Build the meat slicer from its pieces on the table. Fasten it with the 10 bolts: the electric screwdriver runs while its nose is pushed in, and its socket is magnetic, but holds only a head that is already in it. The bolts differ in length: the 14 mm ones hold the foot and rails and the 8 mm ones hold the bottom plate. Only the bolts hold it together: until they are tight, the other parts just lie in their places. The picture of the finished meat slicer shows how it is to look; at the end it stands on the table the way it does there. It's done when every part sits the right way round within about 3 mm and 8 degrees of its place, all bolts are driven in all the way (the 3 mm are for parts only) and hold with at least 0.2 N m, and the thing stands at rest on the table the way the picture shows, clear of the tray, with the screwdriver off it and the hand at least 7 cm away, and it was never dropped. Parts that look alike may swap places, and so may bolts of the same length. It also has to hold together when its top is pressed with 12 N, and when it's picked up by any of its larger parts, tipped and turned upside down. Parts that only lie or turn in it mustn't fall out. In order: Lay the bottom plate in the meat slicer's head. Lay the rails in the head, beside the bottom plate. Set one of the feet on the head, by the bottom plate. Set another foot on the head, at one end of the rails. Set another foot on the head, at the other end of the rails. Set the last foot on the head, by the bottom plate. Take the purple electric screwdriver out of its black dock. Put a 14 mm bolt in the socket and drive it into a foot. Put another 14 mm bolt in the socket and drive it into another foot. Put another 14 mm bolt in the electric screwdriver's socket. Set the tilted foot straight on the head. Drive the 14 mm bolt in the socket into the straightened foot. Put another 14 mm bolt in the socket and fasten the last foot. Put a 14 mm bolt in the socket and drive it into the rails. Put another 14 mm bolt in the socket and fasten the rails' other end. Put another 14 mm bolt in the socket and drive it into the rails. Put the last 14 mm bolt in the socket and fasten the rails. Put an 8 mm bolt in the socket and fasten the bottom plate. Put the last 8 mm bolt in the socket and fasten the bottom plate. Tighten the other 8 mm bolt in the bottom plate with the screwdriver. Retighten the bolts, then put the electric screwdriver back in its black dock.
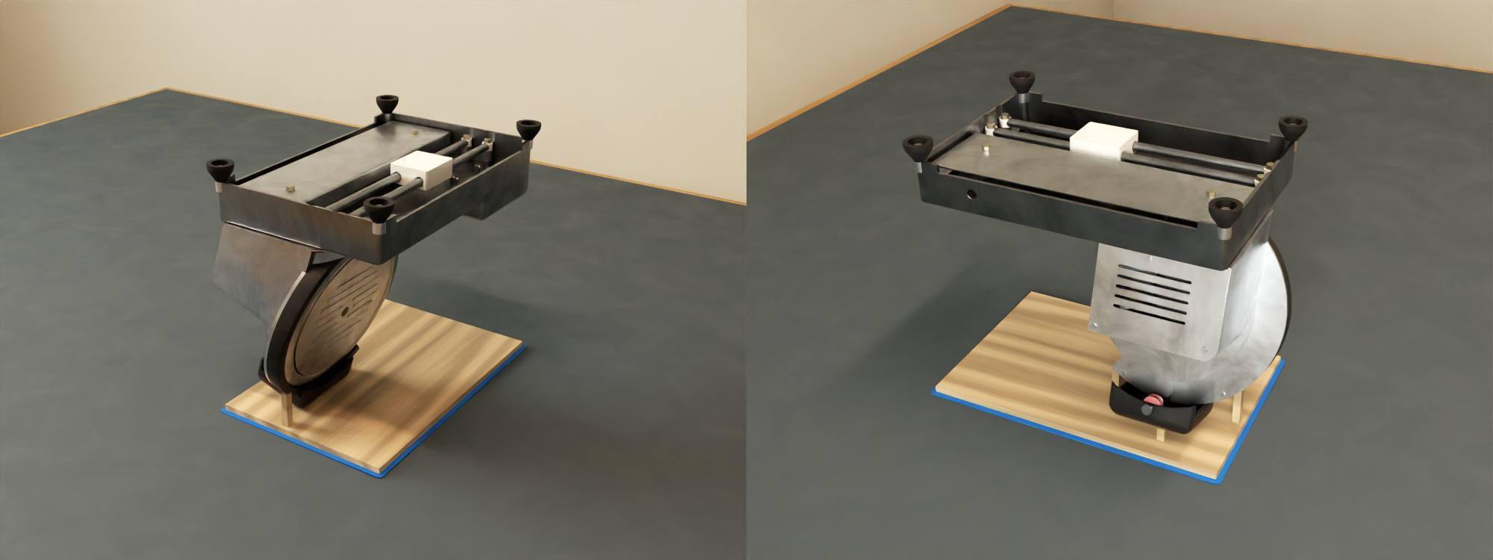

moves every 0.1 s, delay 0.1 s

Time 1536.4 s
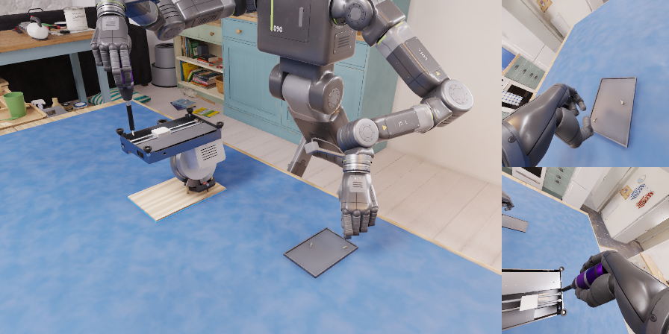C529 R425570476502600496518496402028t517527624i524570625m506570625r490543556l478542551e433552571 L551645433501600497509503600004t518467607i518439608m507457574r490460566l479461559e622592500

R500502502 L500503502
L500500501
hold
R500498501
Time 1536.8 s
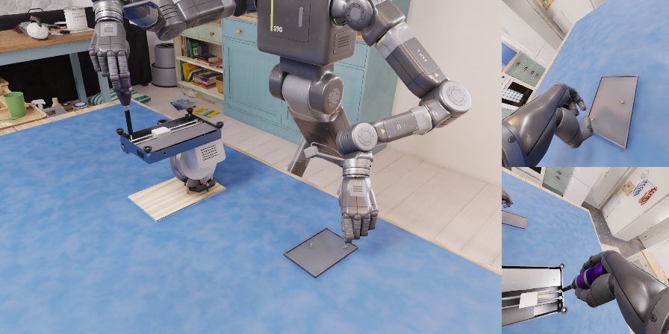C529 R425572476501600497518497402028t517527624i524570625m506570625r490543556l478542551e433553571 L551647433501600496507504600004t518467607i518439608m507457574r490460566l479461559e621592500

hold
hold
hold
hold
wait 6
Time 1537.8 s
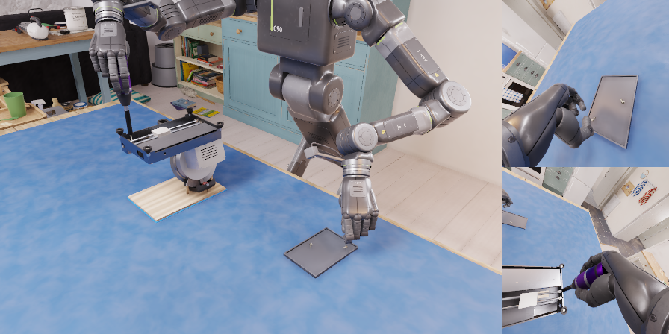C529 R425572476501600497518497402028t517527624i524570625m506570625r490543556l478542551e433553571 L551647433501600496507504600004t518467607i518439608m507457574r490460566l479461559e622592500

Rt502532487
hold
hold
hold
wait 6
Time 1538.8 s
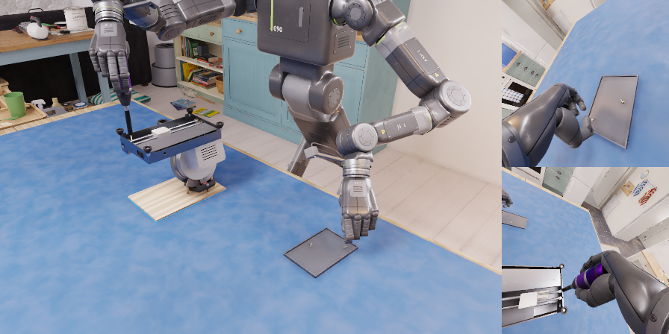C529 R425572476501600497518497402028t517527624i524570625m506570625r490543556l478542551e433553571 L551647433501600496507504600004t518467607i518439608m507457574r490460566l479461559e622592500

hold
hold
hold
Rt503532487
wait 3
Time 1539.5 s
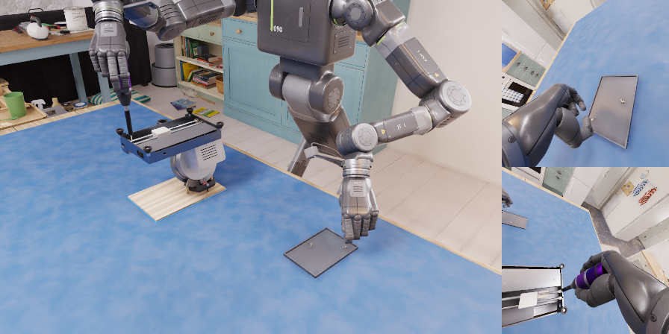C529 R425572476501600497518497402028t517527624i524570625m506569625r490543556l478542551e433553571 L551647433501600496507504600004t518467607i518439608m507457574r490460566l479461559e622592500

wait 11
Rt502532487
hold
hold
hold
hold
hold
hold
hold
hold
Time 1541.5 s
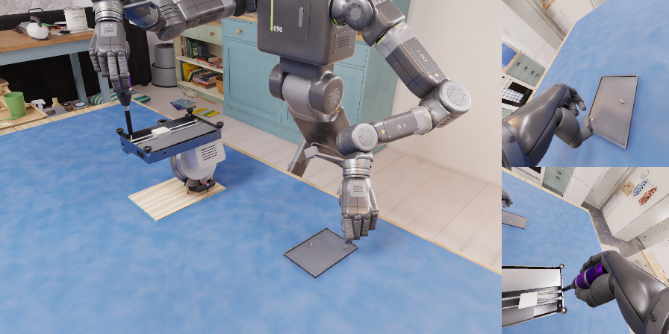C529 R425572476501600497518497402028t518527624i524570625m506569625r490543556l478542551e433553571 L551647433501600496507504600004t518467607i518439608m507457574r490460566l479461559e622592500

hold
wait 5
Rt501532488
hold
hold
